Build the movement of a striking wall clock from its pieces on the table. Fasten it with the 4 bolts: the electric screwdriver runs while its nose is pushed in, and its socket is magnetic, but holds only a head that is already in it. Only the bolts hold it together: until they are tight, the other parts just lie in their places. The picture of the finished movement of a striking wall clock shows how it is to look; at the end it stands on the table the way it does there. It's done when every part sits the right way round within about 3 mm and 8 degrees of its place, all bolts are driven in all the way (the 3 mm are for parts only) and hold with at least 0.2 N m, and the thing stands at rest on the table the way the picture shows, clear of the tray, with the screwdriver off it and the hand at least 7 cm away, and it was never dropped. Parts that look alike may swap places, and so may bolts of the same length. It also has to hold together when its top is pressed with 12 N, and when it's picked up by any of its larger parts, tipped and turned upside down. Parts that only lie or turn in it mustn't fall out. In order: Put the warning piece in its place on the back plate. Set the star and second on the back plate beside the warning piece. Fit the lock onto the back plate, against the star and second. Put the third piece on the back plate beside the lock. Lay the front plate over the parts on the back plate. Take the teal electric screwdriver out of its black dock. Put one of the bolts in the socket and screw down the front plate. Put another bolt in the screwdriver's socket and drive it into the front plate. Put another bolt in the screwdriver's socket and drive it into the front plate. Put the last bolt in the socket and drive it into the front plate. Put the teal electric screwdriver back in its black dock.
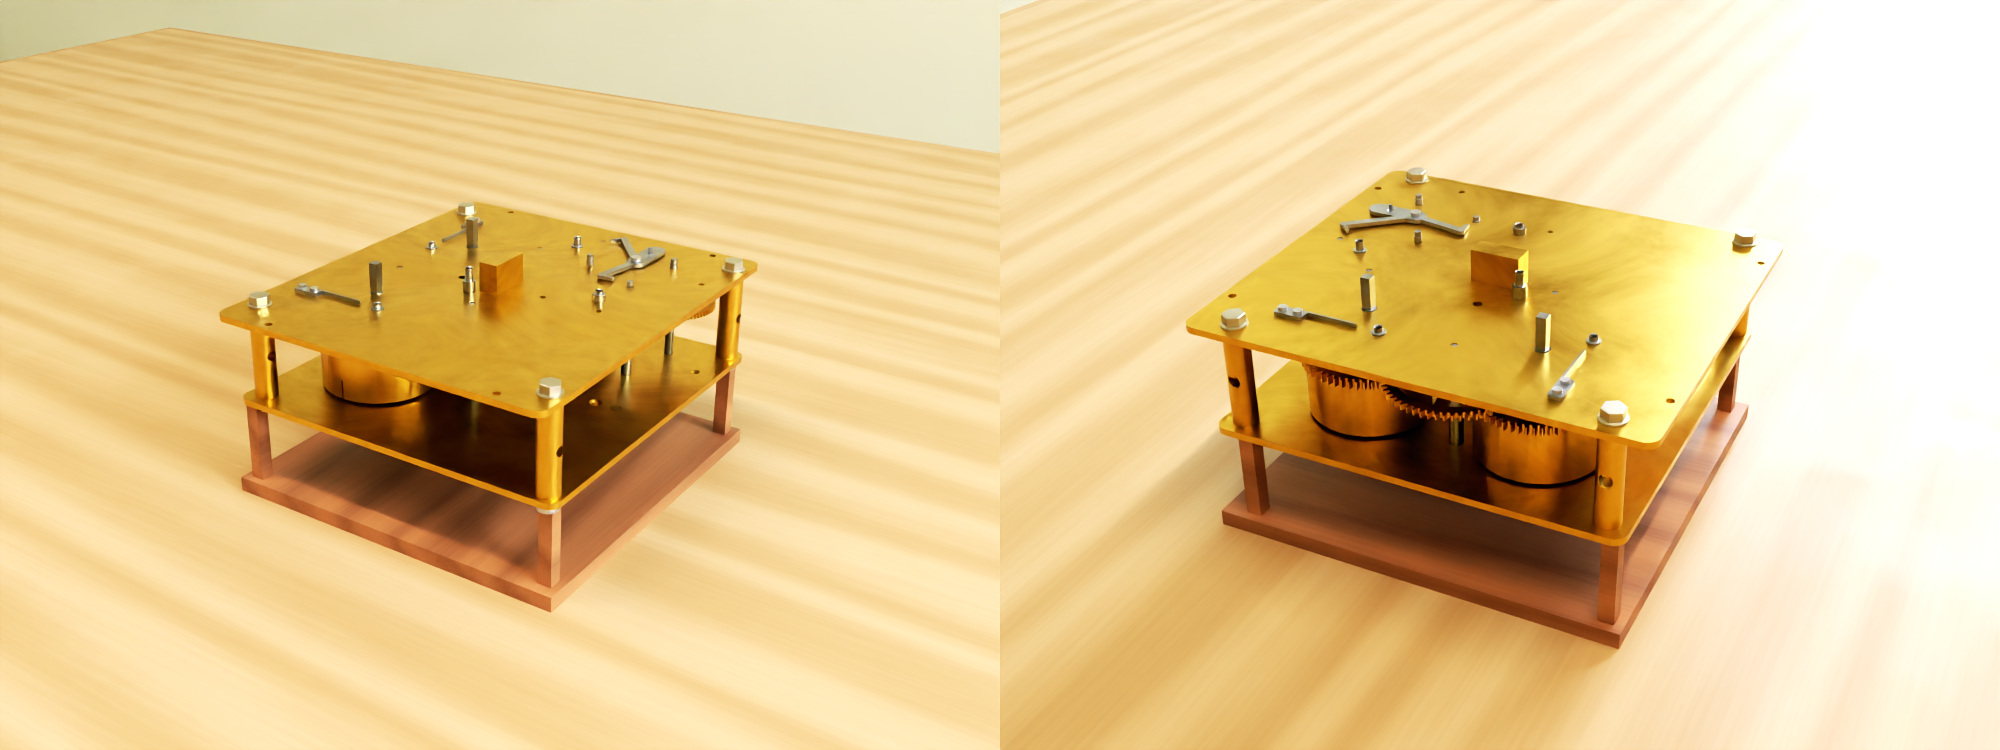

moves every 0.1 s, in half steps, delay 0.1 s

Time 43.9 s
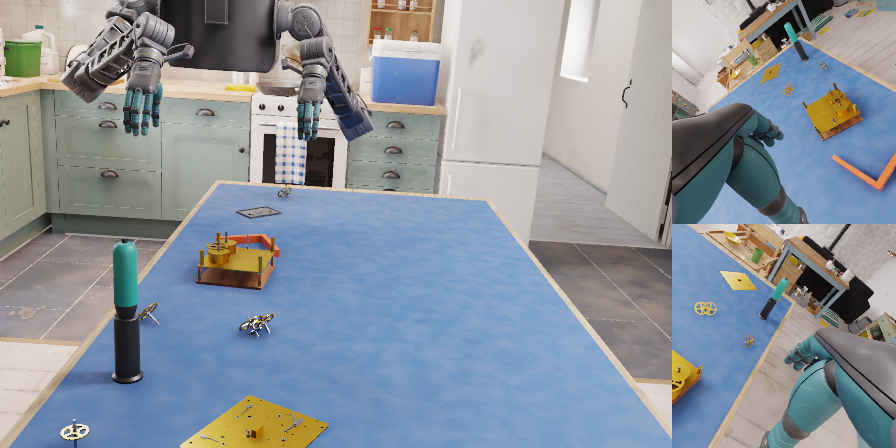C516 R400561627500600500499500400096t515488623i521606624m504606625r487607622e337546709 L483568685500600500501500600096t515512623i521394624m504394625r487393622e517571775

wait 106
R495502503499498498500 L498500493499500502500
R485506508500496494500 L493502481496502505500
R470512516499494489500 L486506462493502508500
R458518523496490484500 L478508448490504512500
R443524531491488481500 L472510433487504517500
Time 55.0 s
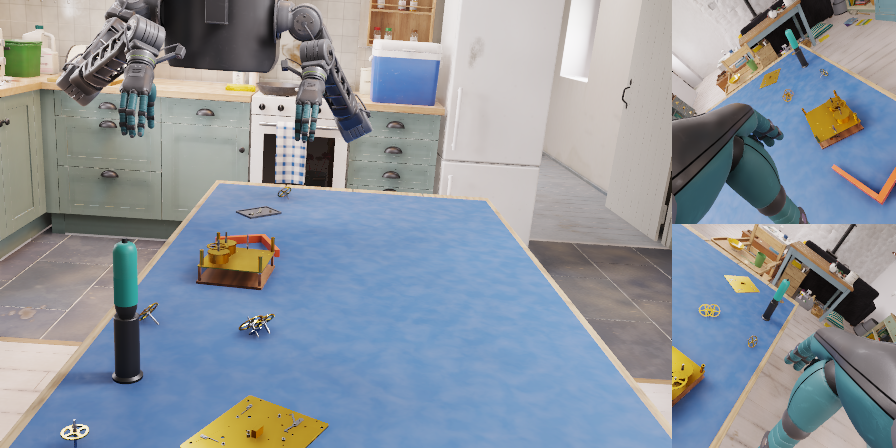C516 R395563630508600499504498400096t515488623i521606624m504606625r487607622e330550715 L480569677494600496502504600096t515512623i521394624m504394625r487393622e515573772

R432528538488488478500 L469512422485506521500
R428532545483490478500 L466516417484506520500
R427532547480492482500 L465516414480506517500
R426532547479494487500 L463518422478506517500
R422530544476498491500 L460518430478506512500
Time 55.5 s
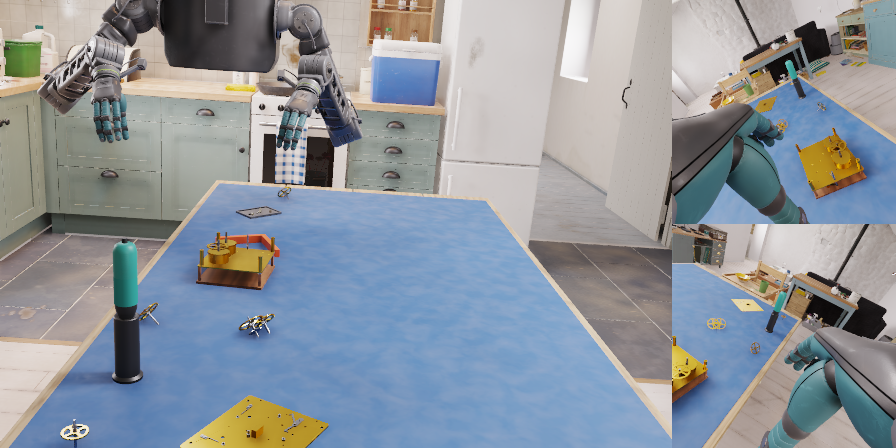C516 R379570640524596486511483402096t515488623i521606624m504606625r487607622e311558733 L472572658479596484506518598096t515512623i521394624m504394625r487393622e509575765

R430528540476500495500 L463520447477508506500
R442526535477502499500 L470518466477508501500
R460520523482502503500 L482514484482506499500
R472514517489500503500 L489510495488502497500
R486506506 L494506498
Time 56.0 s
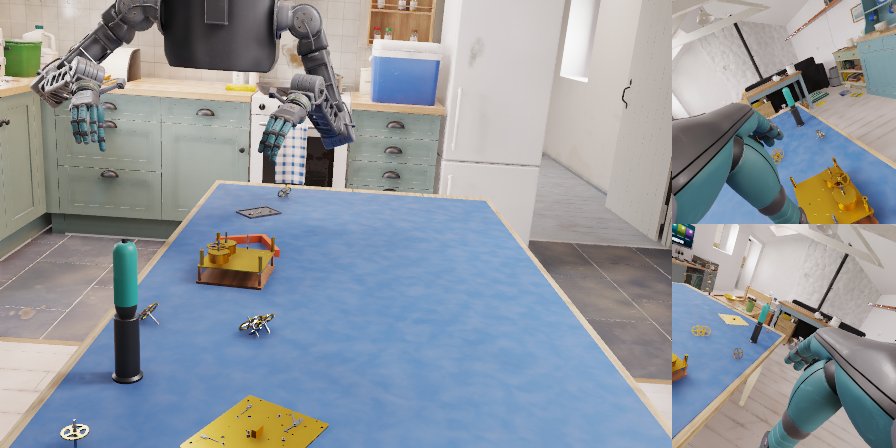C516 R364576648525591468510465407096t515488623i521606624m504606625r487607622e296558757 L464576647474591469511535593096t515512623i521394624m504394625r487393622e504577764

R493502502 L496502501498500499500
hold
hold
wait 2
B503500501
B508500502
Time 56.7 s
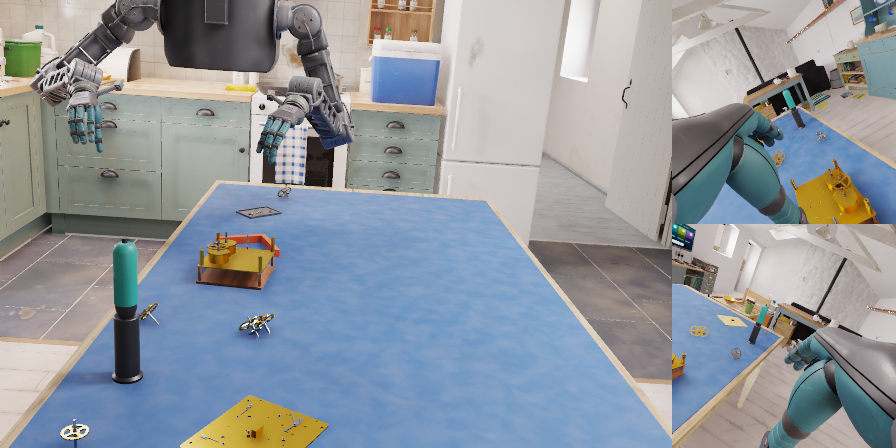C516 R362577648525591467511464407096t515488623i521606624m504606625r487607622e295557759 L464576647475591467511536592096t515512623i521394624m504394625r487393622e503577765

B515500503
B522500504
B529500506
B535499508
B541499509
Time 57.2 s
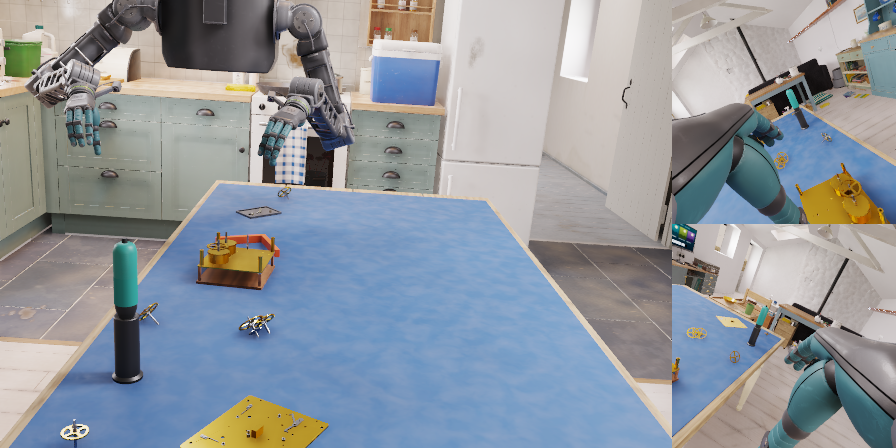C516 R364577639526591468512464408096t515488623i521606624m504606625r487607622e295557749 L465577639475591467510536593096t515512623i521394624m504394625r487393622e504577757

B546499510
B551499511
L501500498 B556498512
B560497513
B564496513
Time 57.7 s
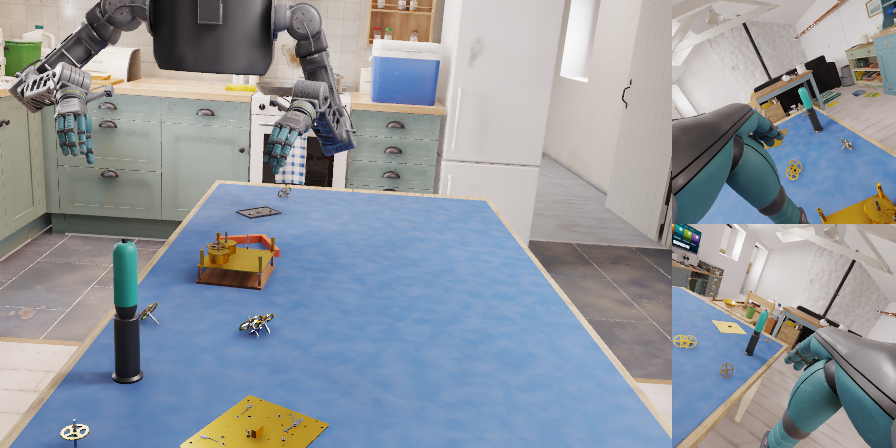C516 R369577612527591469515464408096t515488623i521606624m504606625r487607622e296557720 L470577616476591466506536593096t515512623i521394624m504394625r487393622e504577735

B567496514
B570495515
B572494516
B574493516
B575492516
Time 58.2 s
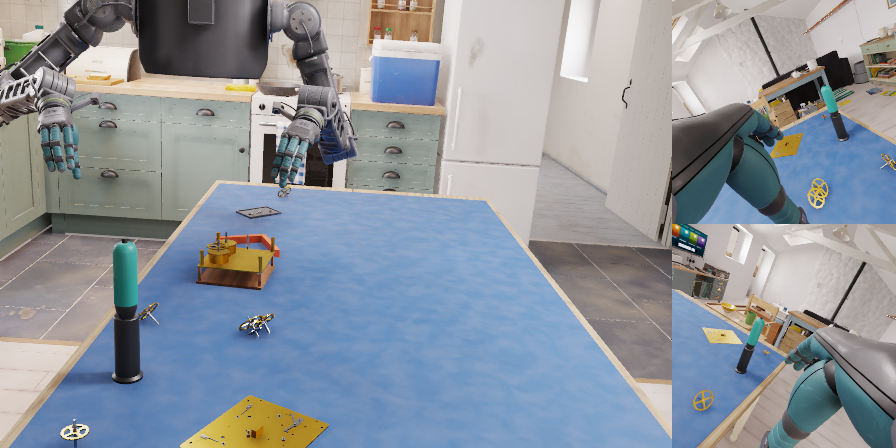C516 R376577574528591470520464409096t515488623i521606624m504606625r487607622e297557677 L477576583478591465501536593096t515512623i521394624m504394625r487393622e504577704

B575491516
B575490516
B574489516
B572489515
B569489515
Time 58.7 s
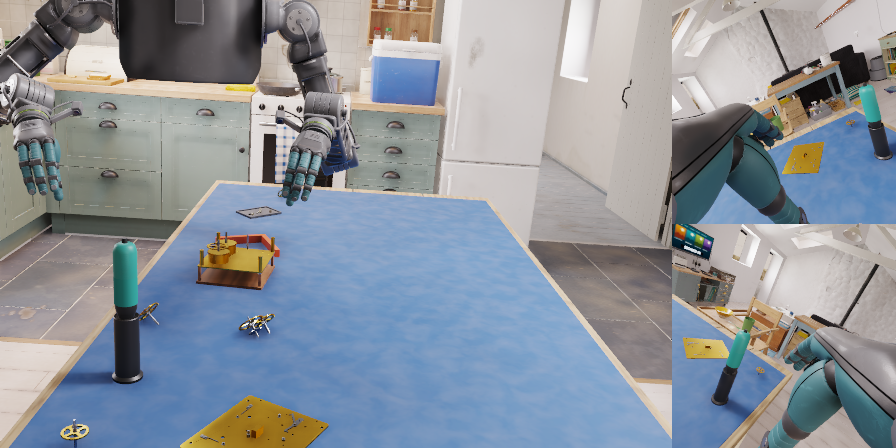C516 R384577532530591472525464410096t515488623i521606624m504606625r487607622e299557631 L484576547480591464496536593096t515512623i521394624m504394625r487393622e504577670

B567488515
B564487514
B560488513
B555489512
B551489511
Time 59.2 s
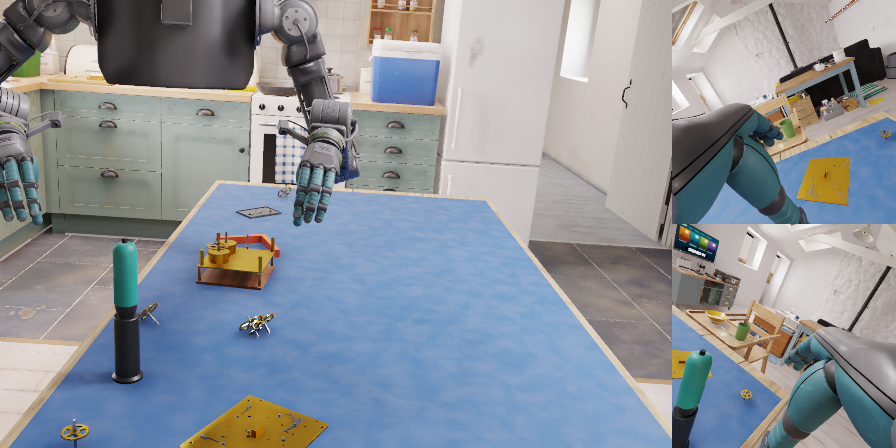C516 R391576495532591473530464412096t515488623i521606624m504606625r487607622e301557590 L490576516482591463491536593096t515512623i521394624m504394625r487393622e504577639

B546489510
B540490509
B534491508
B528493506
B522495505
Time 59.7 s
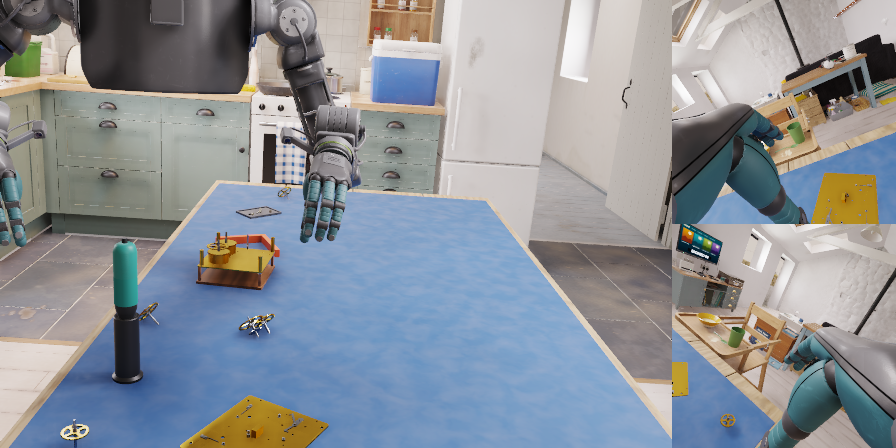C516 R396576469533591475534464413096t515488623i521606624m504606625r487607622e303557558 L495576494484591462488536592096t515512623i521394624m504394625r487393622e504577616

B516496504
B510497502
hold
hold
hold
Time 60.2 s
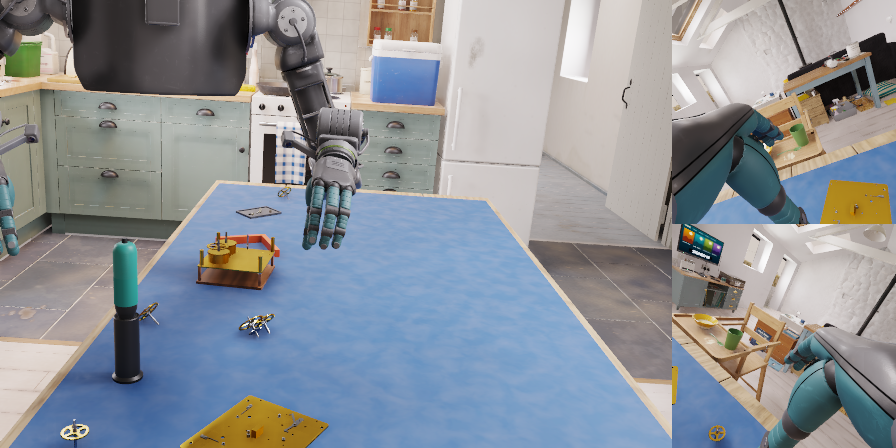C516 R398576462533591475534464413096t515488623i521606624m504606625r487607622e304557553 L496576488484591462487536592096t515512623i521394624m504394625r487393622e504577612

hold
hold
hold
hold
hold
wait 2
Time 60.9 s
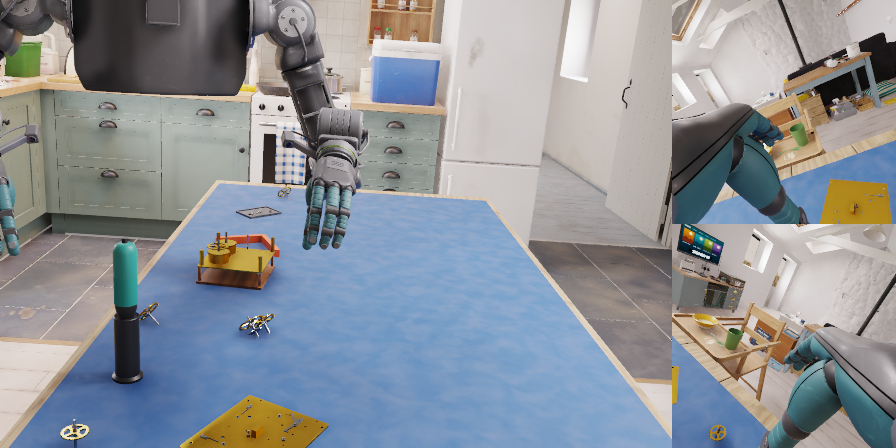C516 R398577463533591475534464413096t515488623i521606624m504606625r487607622e304557553 L496576488484591462487536592096t515512623i521394624m504394625r487393622e504577612

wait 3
R499508498504502501500
R498518493508504502500
R498534485514508502500
R496550478518512503500
R493568473525516506500
R492576471529518507500
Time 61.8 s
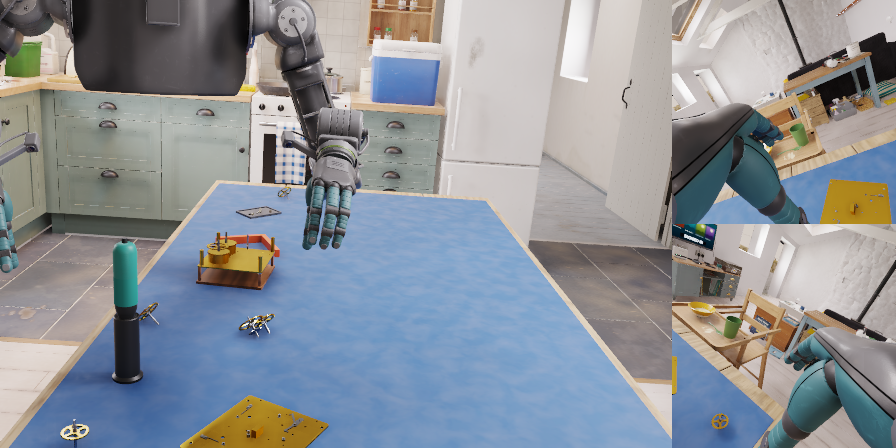C516 R397583460530594482530473409096t515488623i521606624m504606625r487607622e307559551 L496576488484591462487536592096t515512623i521394624m504394625r487393622e504577612

R491580468531518507500
R488584469531518507500
R488584469533520508500
R490584470533520510500
R494574471529518509500
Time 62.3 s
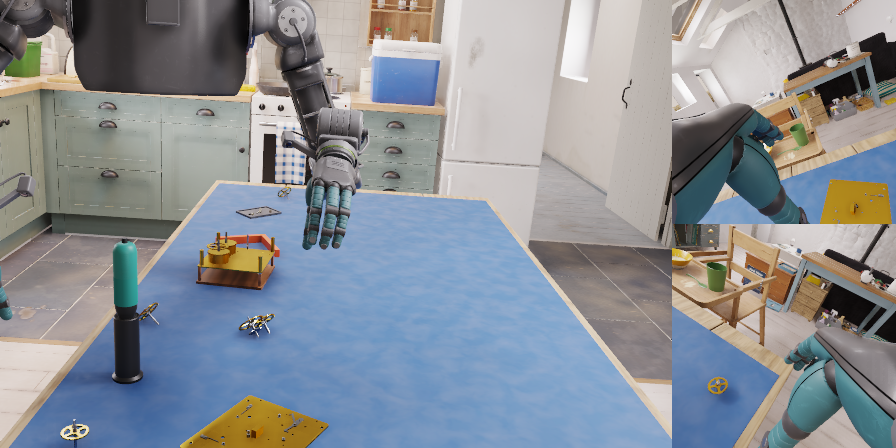C516 R394605453523597505515502401096t515488623i521606624m504606625r487607622e319563544 L496576488484591462487536592096t515512623i521394624m504394625r487393622e504577612

R493564473523514507500
R494550479517512505500
R496534486512508503500
R498516493506504502500
R499506498
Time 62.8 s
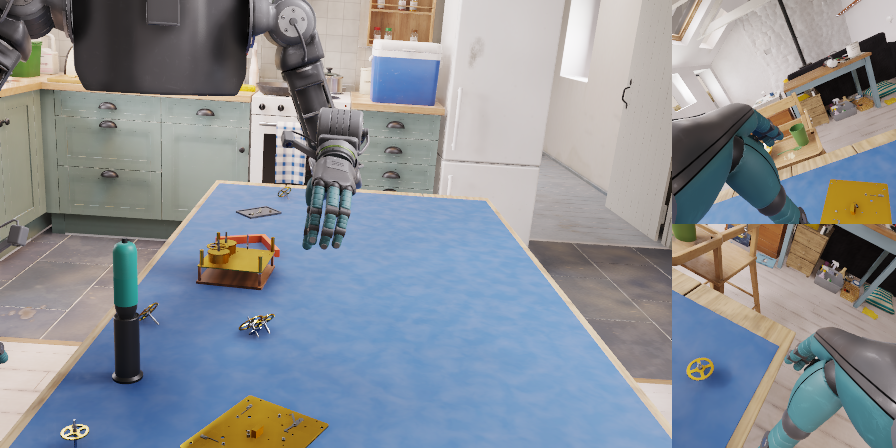C516 R393620448519596522502522403096t515488623i521606624m504606625r487607622e331563536 L496576488484591462487536592096t515512623i521394624m504394625r487393622e504577612

hold
hold
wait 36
R500498500
R499488502
R499476502498498499500
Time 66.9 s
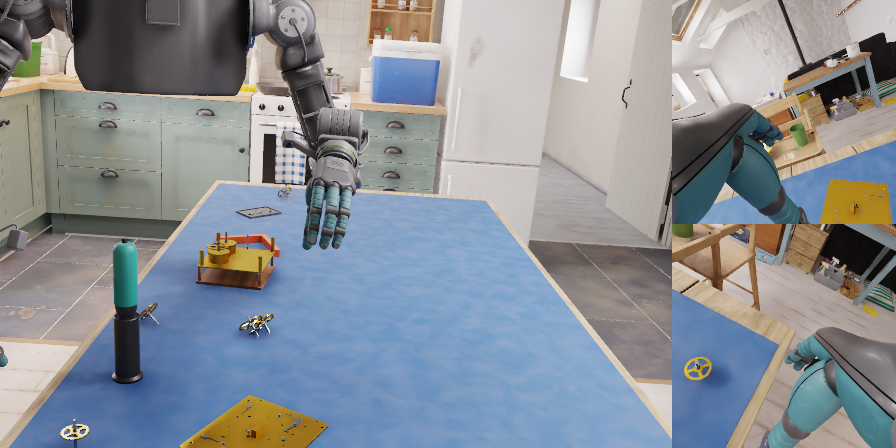C516 R392621448519595523501523403096t515488623i521606624m504606625r487607622e332563536 L496576488484591462487536592096t515512623i521394624m504394625r487393622e504577612

R501460504495496496500
R502448509491492495500
R506438516486486492500
R508432523482482490500e451490519
R508430528476480489500
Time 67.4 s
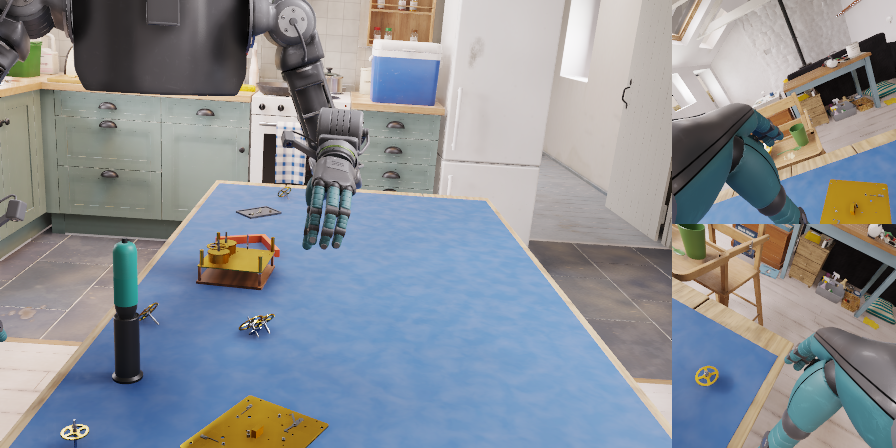C516 R393610449521596518508516402096t515488623i521606624m504606625r487607622e326563538 L496576488484591462487536592096t515512623i521394624m504394625r487393622e504577612

R508432528474480488500
R508434529472480490500
R508434529469482491500
R508434529466484494500
R510438530468486495500
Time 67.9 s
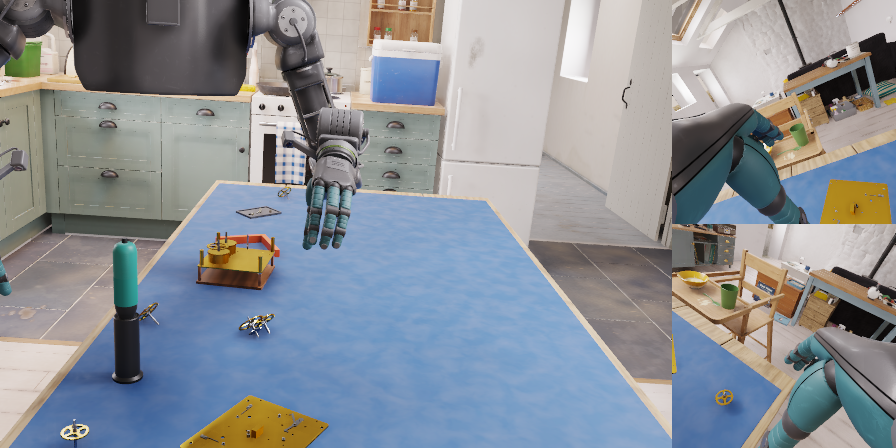C516 R395592456529596498526490404096t515488623i521606624m504606625r487607622e313560546 L496576488484591462487536592096t515512623i521394624m504394625r487393622e504577612

R510444530470490495500
R507452527473492498500
R504466520482494499500
R503478511488496498500
hold
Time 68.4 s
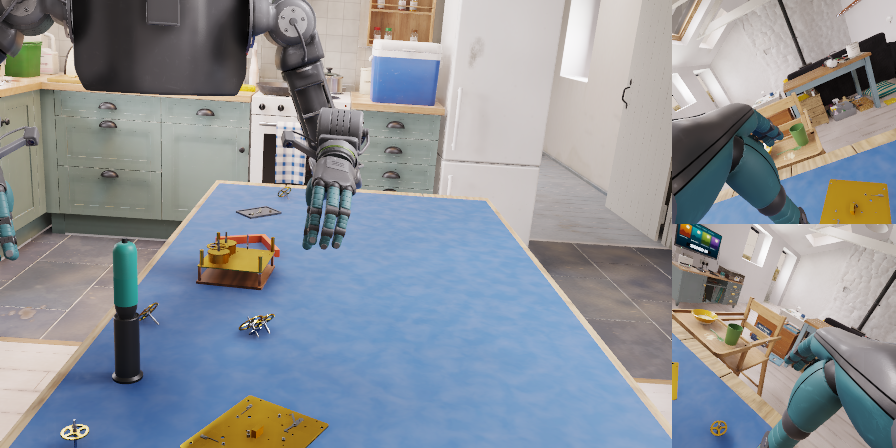C516 R397578462532592477533466412096t515488623i521606624m504606625r487607622e306559553 L496576488484591462487536592096t515512623i521394624m504394625r487393622e504577612

hold
R500500500
hold
hold
B501500502
B505498513
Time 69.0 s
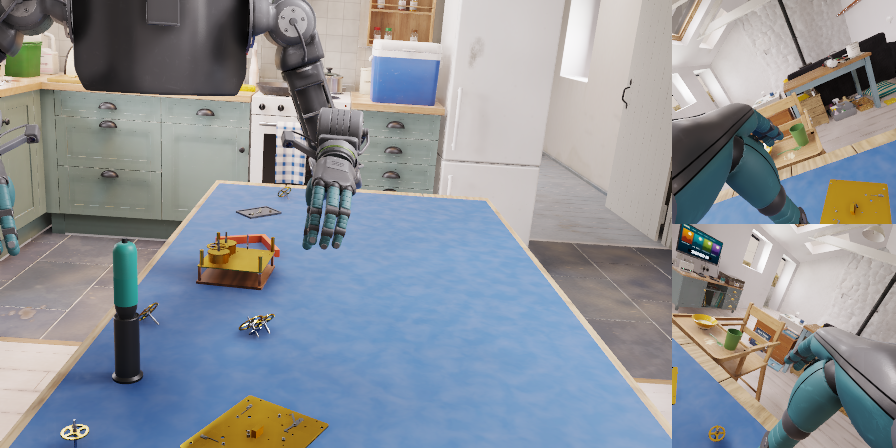C516 R398576463533591475534463413096t515488623i521606624m504606625r487607622e305559554 L496576488484591462487536592096t515512623i521394624m504394625r487393622e504577612

B512496531
B518495549
B522493560
B523492562
B521492557
